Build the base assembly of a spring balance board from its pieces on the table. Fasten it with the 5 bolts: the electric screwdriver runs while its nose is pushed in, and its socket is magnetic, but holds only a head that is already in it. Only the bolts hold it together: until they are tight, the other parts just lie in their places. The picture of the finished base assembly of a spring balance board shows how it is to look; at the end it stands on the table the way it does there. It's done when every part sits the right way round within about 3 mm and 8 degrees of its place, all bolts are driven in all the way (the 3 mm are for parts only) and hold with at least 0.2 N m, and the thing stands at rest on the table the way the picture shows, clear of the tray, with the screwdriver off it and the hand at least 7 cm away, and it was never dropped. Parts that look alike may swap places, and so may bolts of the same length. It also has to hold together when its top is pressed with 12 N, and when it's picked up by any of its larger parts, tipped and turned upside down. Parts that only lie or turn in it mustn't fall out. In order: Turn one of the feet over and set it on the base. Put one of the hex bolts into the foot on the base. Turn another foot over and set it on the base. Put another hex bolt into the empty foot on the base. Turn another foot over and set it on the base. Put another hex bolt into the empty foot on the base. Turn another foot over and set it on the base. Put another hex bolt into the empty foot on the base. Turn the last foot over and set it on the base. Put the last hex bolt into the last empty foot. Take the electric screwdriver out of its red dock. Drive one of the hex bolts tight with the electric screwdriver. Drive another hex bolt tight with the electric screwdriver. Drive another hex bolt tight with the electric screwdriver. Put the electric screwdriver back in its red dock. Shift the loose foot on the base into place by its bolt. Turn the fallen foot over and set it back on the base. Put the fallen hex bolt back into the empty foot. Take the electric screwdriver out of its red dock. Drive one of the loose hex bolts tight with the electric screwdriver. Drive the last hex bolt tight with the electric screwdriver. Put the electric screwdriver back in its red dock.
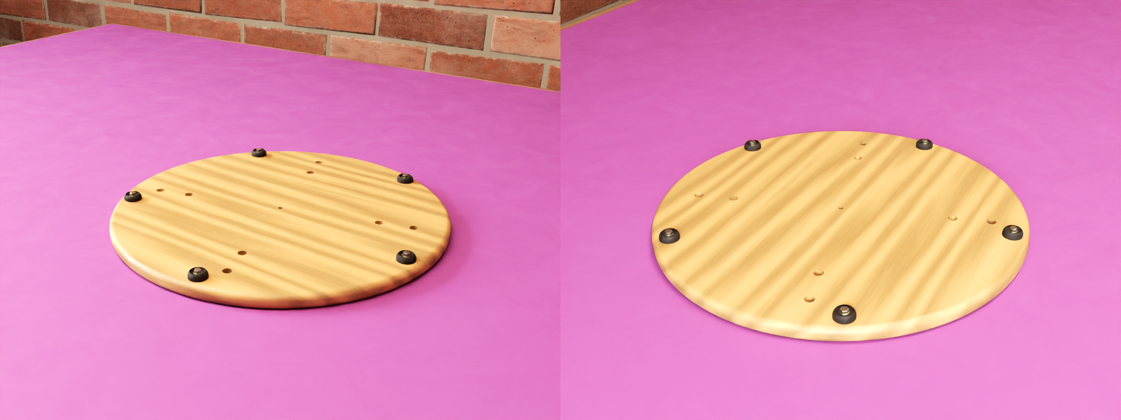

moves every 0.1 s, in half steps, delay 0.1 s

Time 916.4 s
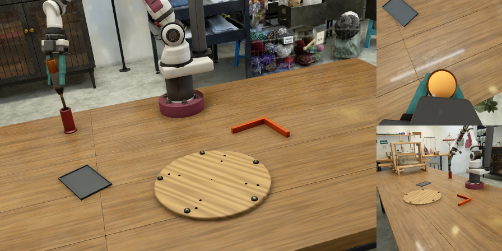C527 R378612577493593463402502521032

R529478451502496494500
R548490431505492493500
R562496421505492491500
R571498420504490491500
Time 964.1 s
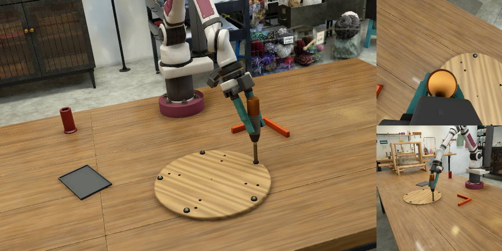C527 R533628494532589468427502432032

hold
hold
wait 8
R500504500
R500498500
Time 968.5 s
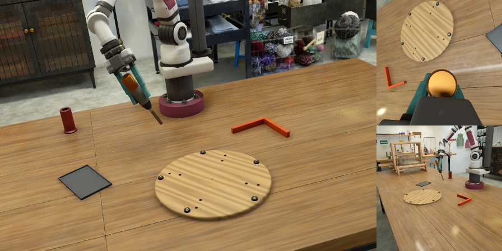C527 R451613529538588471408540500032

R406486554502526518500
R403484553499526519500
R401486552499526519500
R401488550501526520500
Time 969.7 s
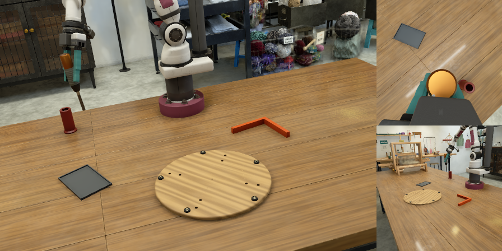C527 R392605563484591461416508554032

R429502567502528511500
R442506561501524509500
R461518545502516507500
R481532523500508504500
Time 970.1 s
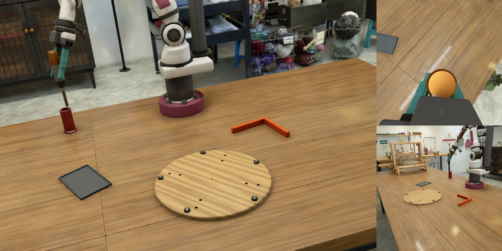C527 R380606575472589465426503567032

R495540509501504503500
R499542504
R499540502
R501538503
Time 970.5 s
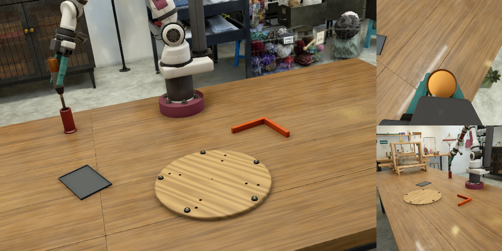C527 R377615578469589467429501570032

R500536504
R501536503
R501534503
R502526501
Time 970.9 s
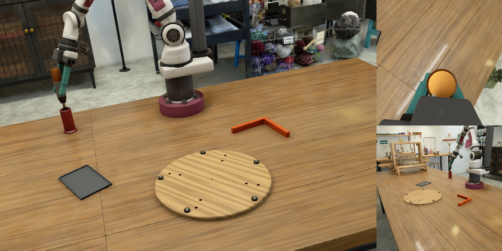C527 R377623579469589467429501570032

R502516501
hold
hold
hold
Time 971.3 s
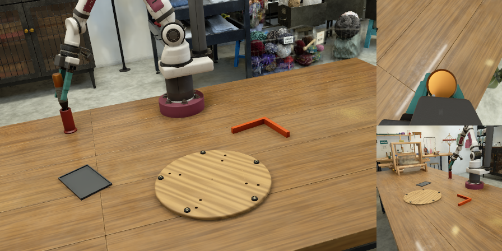C527 R377627579469589467429501570032

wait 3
R503498503
hold
R503500503
hold
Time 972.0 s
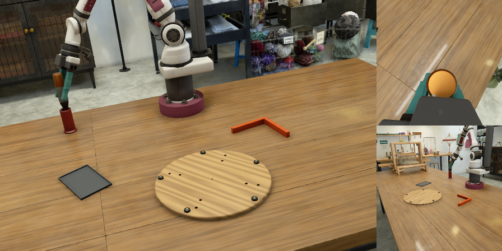C527 R378626579469589467429501570032

R502498501
R504496501501500498500
R504498501
R503500503
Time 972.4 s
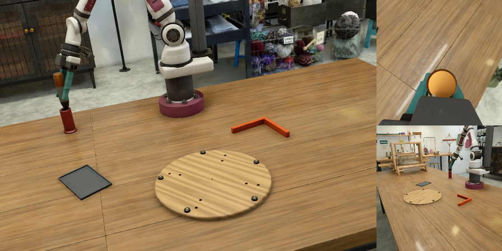C527 R378626580469589467429502570032

hold
hold
R505502504
hold
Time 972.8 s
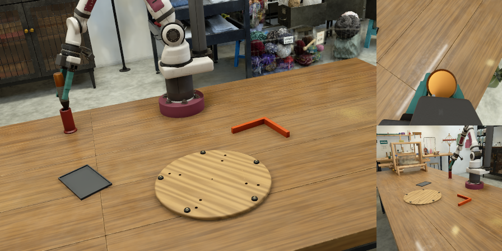C527 R378626580469589466429502570032

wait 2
R505500504
R505500504501502498500
R505502504
R505502504503500499500
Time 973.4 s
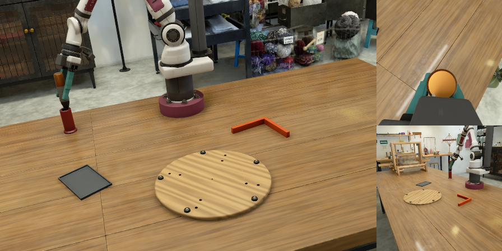C527 R378626580469589466429502571032

hold
hold
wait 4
R503504503
R503506503
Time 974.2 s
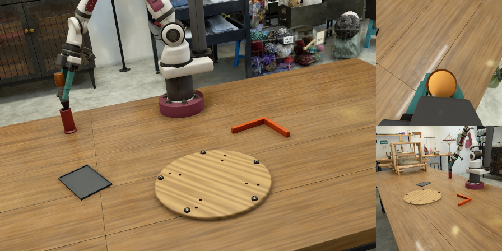C527 R378626580468589466429502571032

R505506504
hold
R505504504
hold
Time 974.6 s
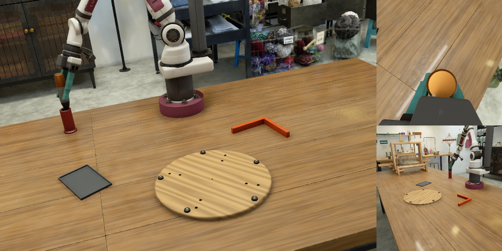C527 R378627580468588466429502571032

R503506503
hold
hold
R505504504
hold
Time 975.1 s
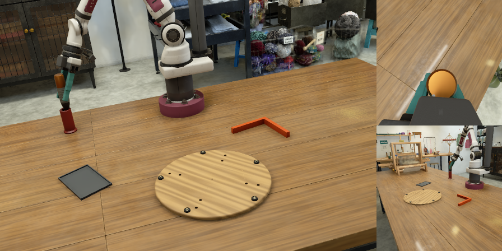C527 R378628580469589466429502571032

hold
R503506503
hold
hold
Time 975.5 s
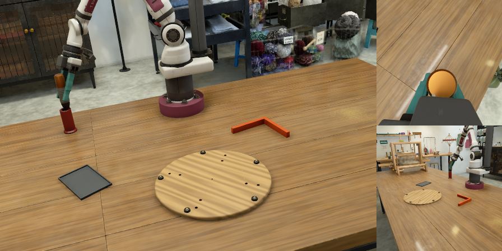C527 R378628580468589466429502571032

hold
R504506501
hold
R503504499
hold
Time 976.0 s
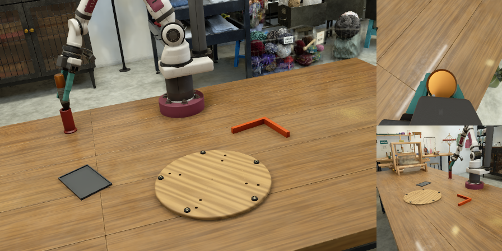C527 R378628580468589466429502571032

hold
R504504501
R501504503
hold
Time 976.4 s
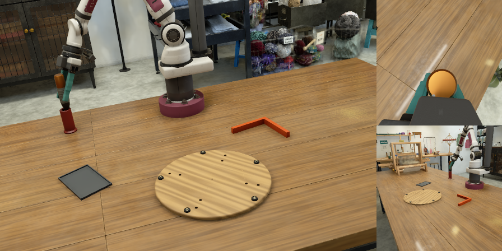C527 R378628580468589467429501571032

R503506503
R505504504
R506504502
R504504500
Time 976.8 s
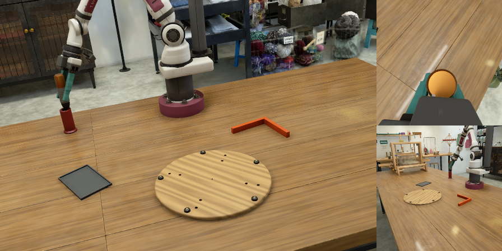C527 R378628580468589466429502571032

R504506500
R502506501
hold
R502504501
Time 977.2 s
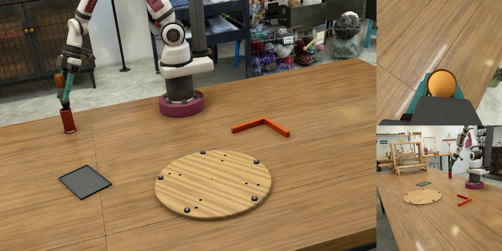C527 R378628580469589467429502571032

R500504500
R499504502
R499504504
hold
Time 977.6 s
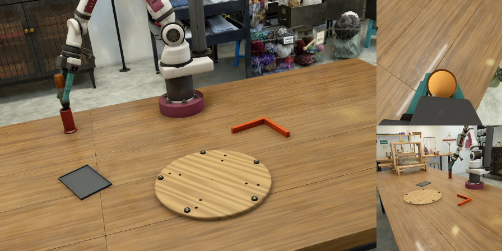C527 R378628580469589466429502571032

R500504506
hold
R502504507
hold
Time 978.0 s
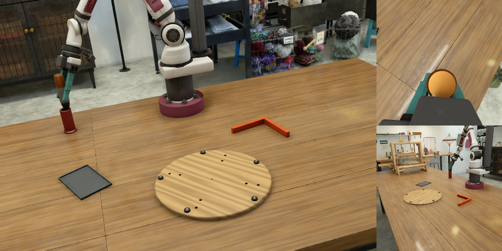C527 R378628580469589465429503571032

R503504508
R505504504
R504504501
R503506499
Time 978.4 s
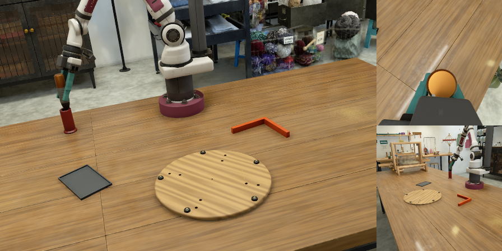C527 R378628580468588466429502571032

R503506497
R501506496
R501504496
hold
